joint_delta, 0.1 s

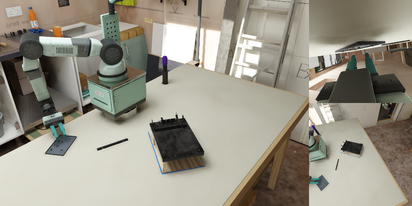R joints 117 72 -9 114 79 72 -7, -17 -386 42, 87 -24 -42, 26 96 0, 28. Camera 1074 -875 838, -59 64 -50, 75 66 -3

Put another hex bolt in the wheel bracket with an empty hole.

R502513502492505498498500
